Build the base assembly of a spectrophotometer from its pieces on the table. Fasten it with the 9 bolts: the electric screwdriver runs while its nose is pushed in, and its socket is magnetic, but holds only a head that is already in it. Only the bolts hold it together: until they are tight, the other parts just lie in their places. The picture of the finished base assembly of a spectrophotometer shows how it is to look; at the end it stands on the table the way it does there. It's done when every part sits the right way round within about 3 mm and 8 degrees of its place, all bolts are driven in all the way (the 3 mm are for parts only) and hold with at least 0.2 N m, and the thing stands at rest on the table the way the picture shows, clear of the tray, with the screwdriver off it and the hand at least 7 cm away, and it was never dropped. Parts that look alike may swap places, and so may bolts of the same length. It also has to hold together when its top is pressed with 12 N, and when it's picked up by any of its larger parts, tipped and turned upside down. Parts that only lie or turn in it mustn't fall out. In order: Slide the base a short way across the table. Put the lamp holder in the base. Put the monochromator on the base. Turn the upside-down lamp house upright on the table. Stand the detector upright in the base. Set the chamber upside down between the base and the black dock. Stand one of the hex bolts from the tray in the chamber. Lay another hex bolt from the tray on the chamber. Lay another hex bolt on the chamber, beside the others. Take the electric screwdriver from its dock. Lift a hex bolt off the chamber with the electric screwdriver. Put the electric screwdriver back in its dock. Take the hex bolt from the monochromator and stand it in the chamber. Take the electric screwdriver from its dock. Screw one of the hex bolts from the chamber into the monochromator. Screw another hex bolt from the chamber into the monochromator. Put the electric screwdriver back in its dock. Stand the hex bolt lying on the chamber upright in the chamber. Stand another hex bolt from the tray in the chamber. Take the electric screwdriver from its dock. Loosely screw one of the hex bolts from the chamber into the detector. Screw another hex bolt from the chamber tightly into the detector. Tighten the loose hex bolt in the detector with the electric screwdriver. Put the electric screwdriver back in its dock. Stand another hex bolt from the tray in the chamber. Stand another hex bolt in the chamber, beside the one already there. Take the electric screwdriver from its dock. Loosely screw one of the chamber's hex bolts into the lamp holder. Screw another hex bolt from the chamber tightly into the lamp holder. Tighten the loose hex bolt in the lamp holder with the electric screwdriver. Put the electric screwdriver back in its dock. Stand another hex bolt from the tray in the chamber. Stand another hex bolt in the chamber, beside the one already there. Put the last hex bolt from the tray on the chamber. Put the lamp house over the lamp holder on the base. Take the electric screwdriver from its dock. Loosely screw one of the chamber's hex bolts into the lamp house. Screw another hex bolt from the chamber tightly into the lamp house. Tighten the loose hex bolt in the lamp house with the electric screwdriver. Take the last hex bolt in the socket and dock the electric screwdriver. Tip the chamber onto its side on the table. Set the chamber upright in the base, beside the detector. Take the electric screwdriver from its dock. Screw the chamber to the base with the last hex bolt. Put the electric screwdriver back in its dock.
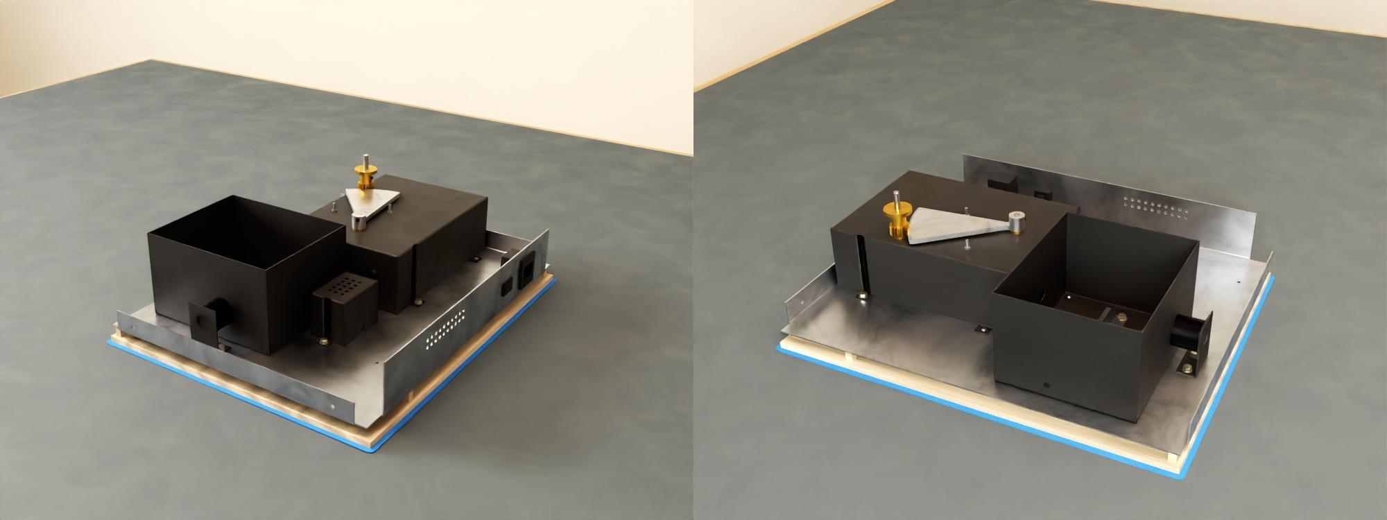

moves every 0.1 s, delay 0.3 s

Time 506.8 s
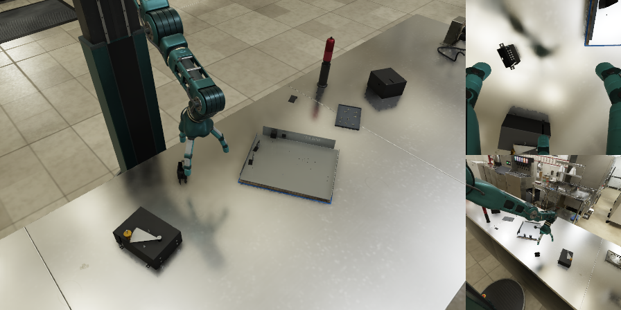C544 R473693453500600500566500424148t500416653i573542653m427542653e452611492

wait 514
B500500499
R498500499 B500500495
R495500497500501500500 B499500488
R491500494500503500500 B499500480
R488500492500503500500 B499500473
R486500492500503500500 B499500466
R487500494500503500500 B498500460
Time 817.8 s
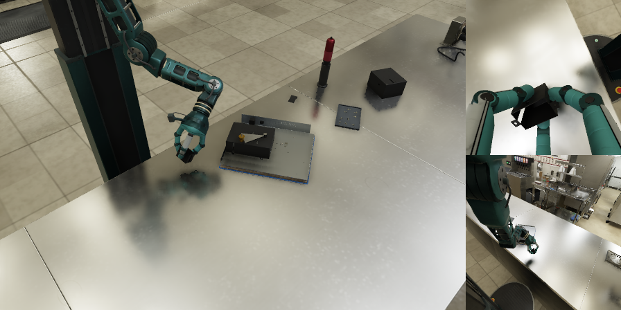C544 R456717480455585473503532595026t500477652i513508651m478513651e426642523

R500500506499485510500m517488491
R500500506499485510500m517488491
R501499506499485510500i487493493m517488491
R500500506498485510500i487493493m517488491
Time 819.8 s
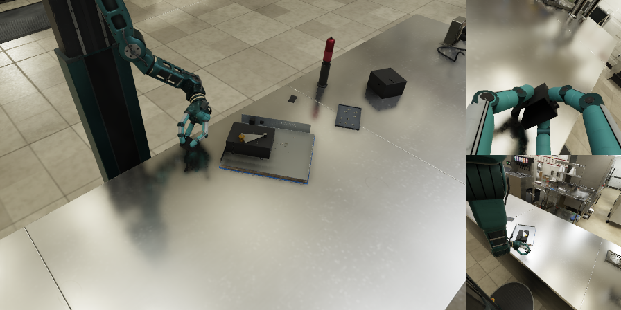C544 R458715491471540413405496530026t500477652i513508651m478513651e414644532

R500502506496486510500i487493493m517488491
R500503506496485511500i487493493m517488491
R500504506497485511500i487493493m517488491
R500504505496485510500i487493493m517488491
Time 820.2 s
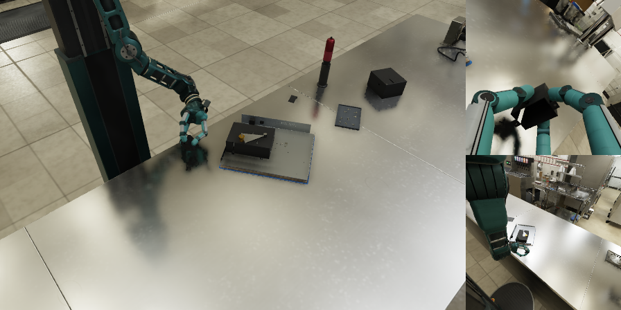C544 R459716493486531406402482509026t500477652i513508651m478513651e410645532

R500505505496485510500i487493493m517488491
R500506505497486510500i487493493m517488491
R500506505497487509500i487493493m517488491
R500505504497489507500i487494493m517488490
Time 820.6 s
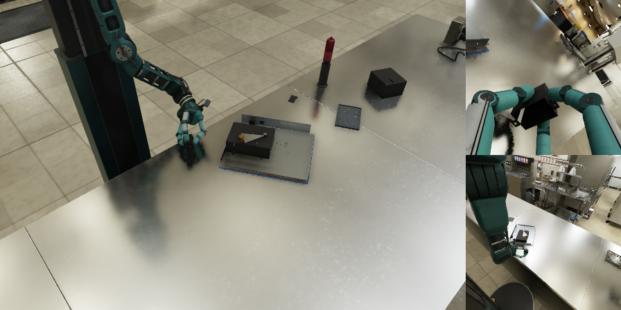C544 R460717496503525403407466489026t500477652i513508651m478513651e405645530

R500504503498492506500i487494493m517487490
R500502502499496503500i487494493m517488491
R500501501500498501500i487494493m517488491
Ri487494493m517488491
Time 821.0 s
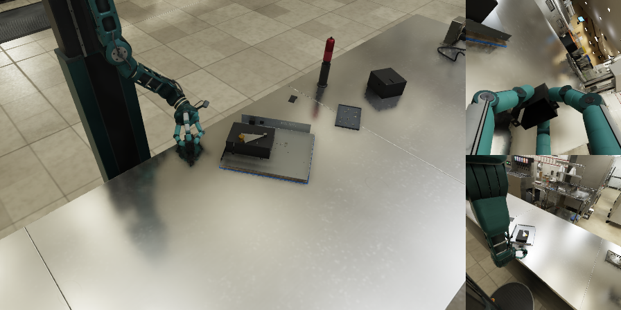C544 R460720497517521404415454474026t500477652i513508651m478513651e402646528

Ri487494493m517488491
Ri487494493m517487491
Ri487494493m517487491
Ri487494493m517487491
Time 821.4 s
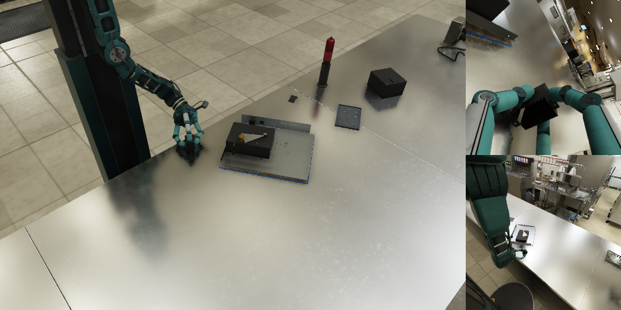C544 R460720498520522404417452472026t500477652i513508651m478513651e401646528

Ri487494493m517487491
Ri487494493m517487491
Ri487494493m517487491
Ri487494493m517487491
Ri487494493m517487491
Ri487494493m517487491
Ri487494493m517487491
Ri487494493m517487491
Ri487494493m517487491
Ri487494493m517487491
Ri487494493m517487491
Ri487494493m517487491
Ri487494493m517487491
Ri487494493m517487491
Ri487494493m517487491
Ri488494493m516487491
Ri488494493m516487491
Ri488494494m516487491
Ri488494494m516487491
Ri488494494m516487491
Ri488494494m516487491
Ri488494494m516487491
R500501499i488494494m516487491
R500503499501501500500i488494494m516487491
R501505499i488494494m516487491
R501505500501501500500i488494494m516487491
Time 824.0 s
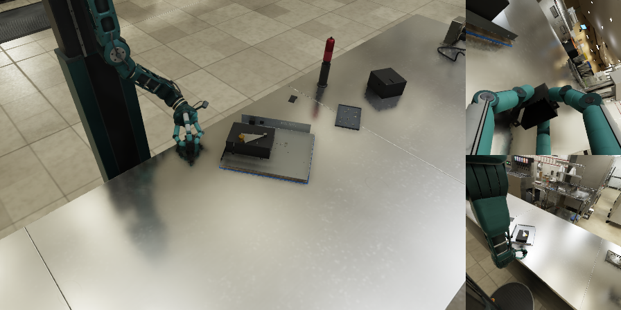C544 R460720498520522404417452472026t500477652i513508651m478513651e401646528

R500505501t499515493i488494494m516486491
R500505500t499515493i488494494m516486491
R500503500t499515493i488494494m516486491
Rt499515493i488494494m516486491
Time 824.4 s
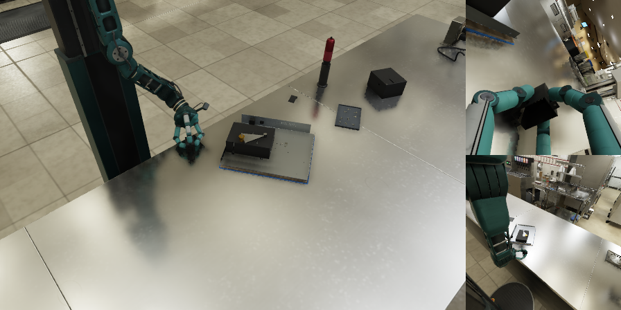C544 R460722498518523404416453473026t500477652i513508651m478513651e404646529

Rt499515493i488494494m516486491
Ri488494494m516486491
Ri488494494m516486491
R500501500i488494494m516486491
Ri488494494m516486491
R500501500i488494494m517486491
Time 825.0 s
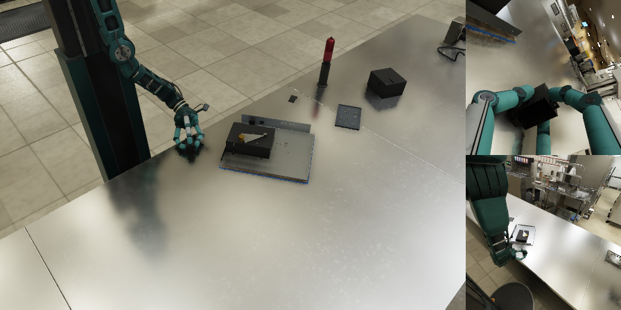C544 R460723498518523404416453473026t500477652i513508651m478513651e405645530

Ri488494494m517486491
Ri488494494m516486491
Ri488494494m517486491
Ri488494494m517486491
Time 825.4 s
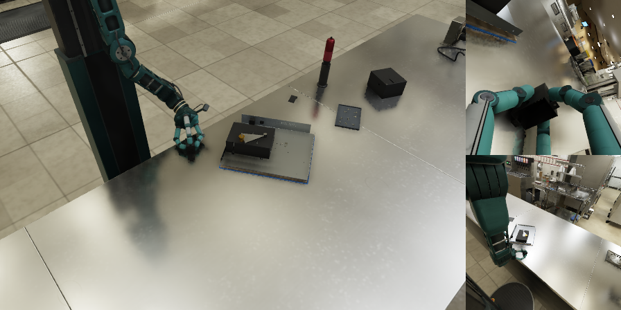C544 R460724498518523404416453473026t500477652i513508651m478513651e406645530

Ri488494494m517486491
Rt500509497i493497497m509492496
Rt500501500i499500500m501499500
Rt500499500i501500500m499500500
R500501500t500499500i501501500m499501500
Rt500498499i502501499m499501499
Rt500498500m498501500
Ri502501500
Rt500499500
Rt500495500i506504500m496503500
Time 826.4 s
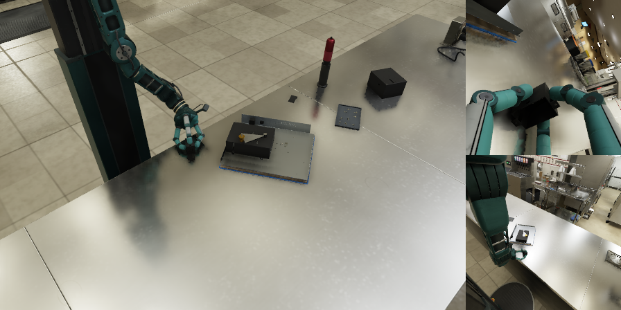C544 R460724498518523404416453473033t500473652i516509651m475514651e406645531

Rt500490500i515509501m490505501
Rm492505501
Rm495503501
Rm500500501
Ri502501500m501499500
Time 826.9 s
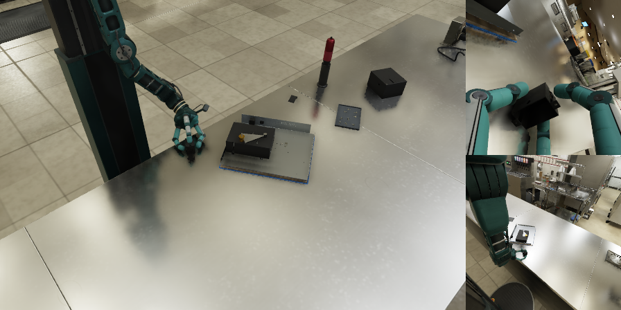C544 R460724498518523404416453473053t500465652i528516652m468519652e406645531

hold
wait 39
R499499503
R498498507
R496497514
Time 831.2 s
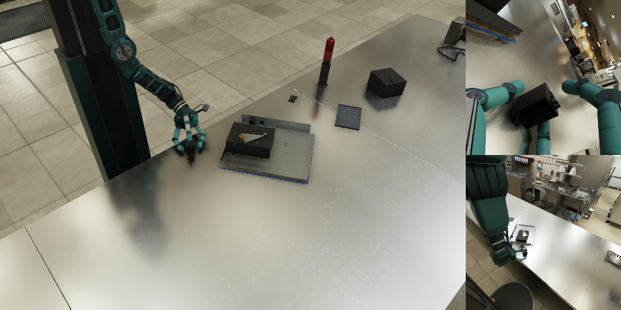C544 R460724498518523404416453473057t500463652i532519653m468519652e406645531

R495495523
R496490525503505498500
R498484522509512498500
R500479512514519497500
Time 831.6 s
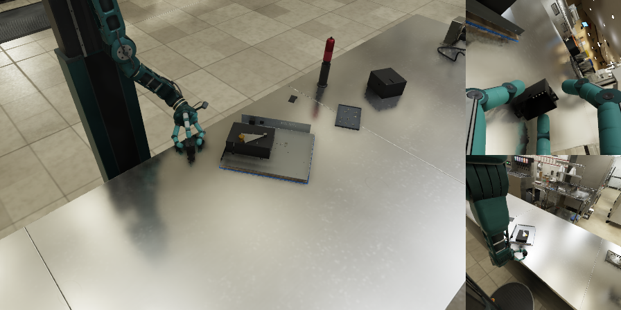C544 R459722504519523404416453472057t500463652i532519653m468519652e406645531

R502477500518524496500
R504478492520527496500
R505481490520528496500
R504484490518529496500
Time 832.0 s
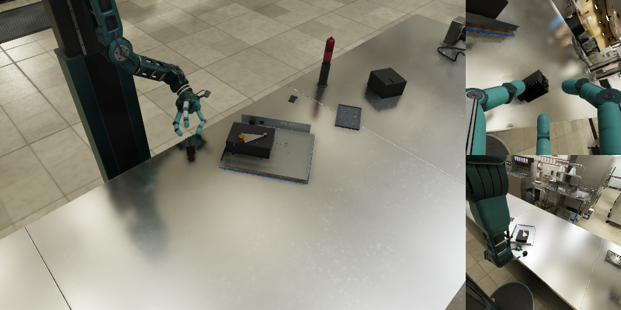C544 R458715509496541409409461486057t500463652i532519653m468519652e401646528

R504488489517529496500
R504491487517529495500
R503494485516529494500
R502496485515529494500
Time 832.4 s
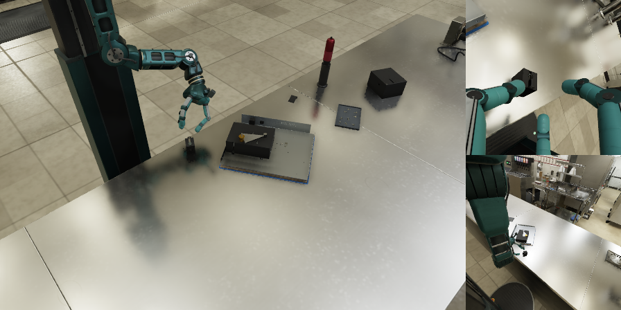C544 R459709506465566433407467517057t500463652i532519653m468519652e402646528

R502498485515529494500
R503500484515530494500
R503501484515530495500
R503503484515530495500
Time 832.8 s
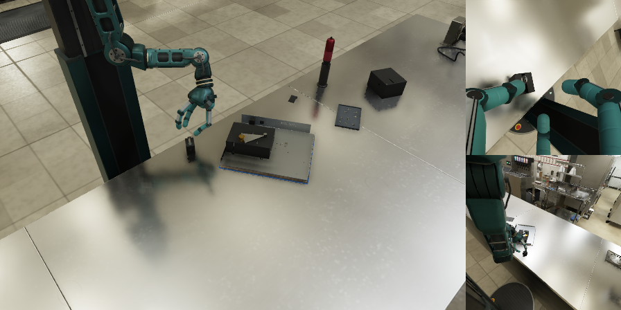C544 R459708500450582471418468548057t500463652i532519653m468519652e408645527

R502504483515530494500
R502505483515529494500
R502507483516529494500
R502508483515529495500
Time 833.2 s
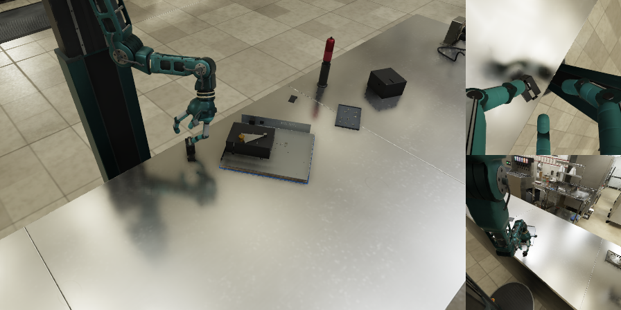C544 R460709495454588513443460572057t500463652i532519653m468519652e415644522

R502509484514527495500
R502508487512523496500
R502506491509517497500
R501503494505510498500
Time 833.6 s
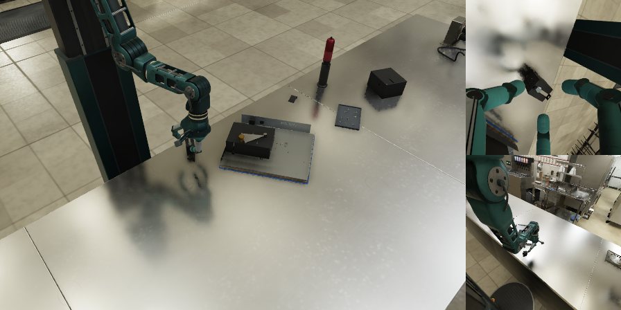C544 R462712489476584549473445579057t500463652i532519653m468519652e419642513

R500501498502504499500
hold
hold
hold
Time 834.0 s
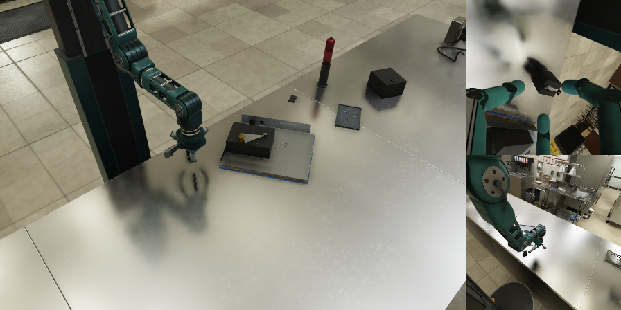C544 R462714486488579560484439577057t500463652i532519653m468519652e420641509

hold
hold
hold
hold
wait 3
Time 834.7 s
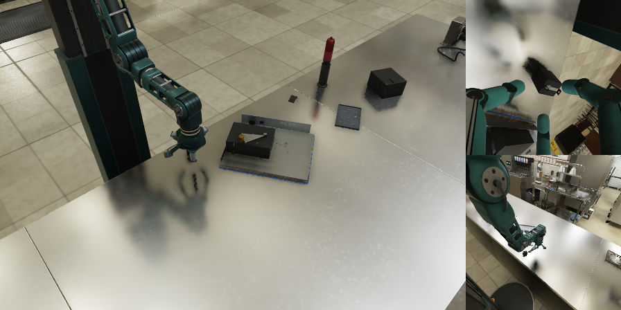C544 R462714486488579560484439577057t500463652i532519653m468519652e420641509

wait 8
R500502501
R498508506500501500500
R497515511499502500500
R496518514
R496517513
R497514510
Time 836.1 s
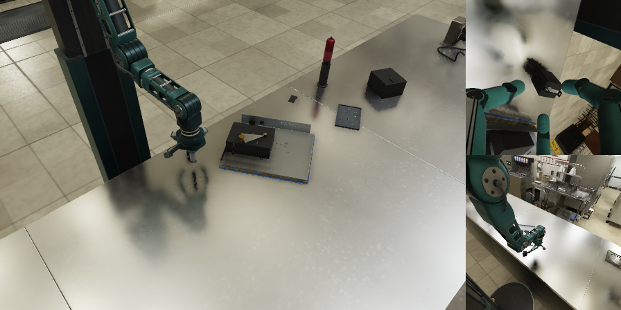C544 R462717489489579560485439578057t500463652i532519653m468519652e419642511

R499510506
R500505503
hold
hold
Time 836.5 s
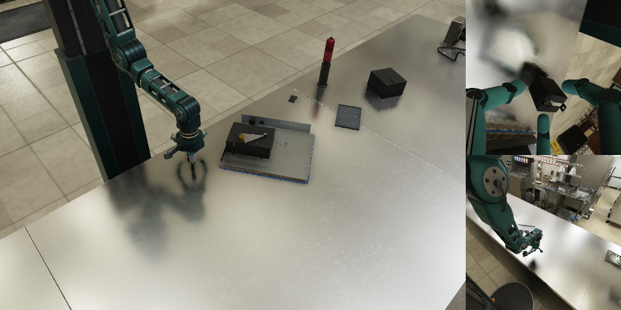C544 R461723493489580560486439578057t500463652i532519653m468519652e418643512

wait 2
Rt500504500i495497500m504497500
hold
Rt500504500
Rt500504500i495497500m504497500
Rt500504500i495497500m504498500
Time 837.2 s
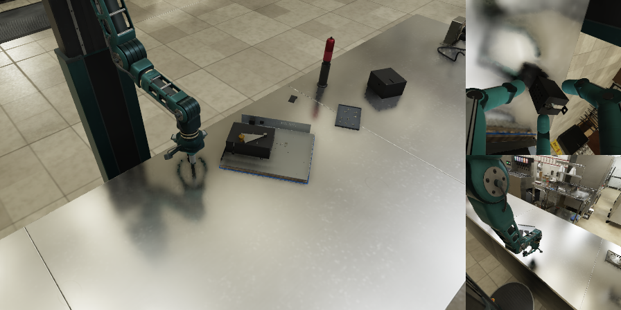C544 R461724493489580560486439578054t500465652i530518653m470518652e418643513

Rt500504500m504498500
Rt500504500i495497500m504497500
Rt500504500i495497500m504498500
Rt500504501i495497500m504498500
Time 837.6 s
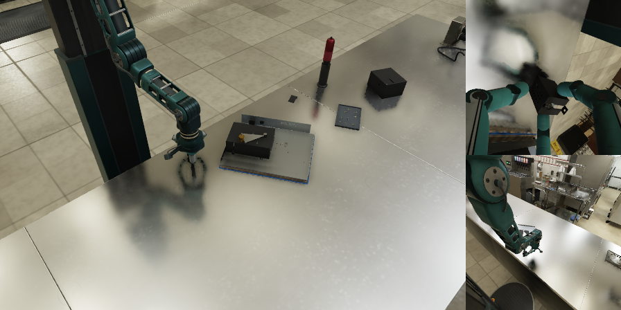C544 R461724493489580560486439578042t500470652i525514653m474515652e418643513

Rt500504501i500500499m500500499
Rt500504500i500500499m500500499
Rt500506500
Rt500506500
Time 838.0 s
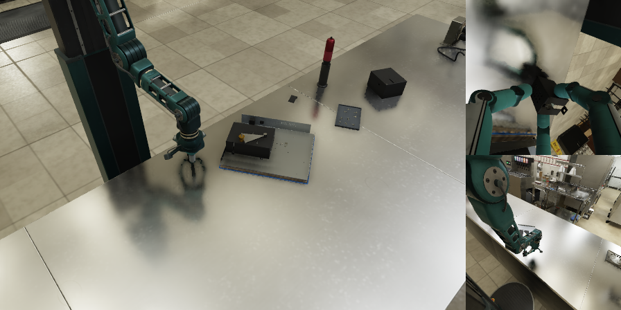C544 R461724493489580560486439578035t500475653i522513653m477513653e418643513

Rt500505500m499500500
Rt500506500
Rt500506500
Rt500506500
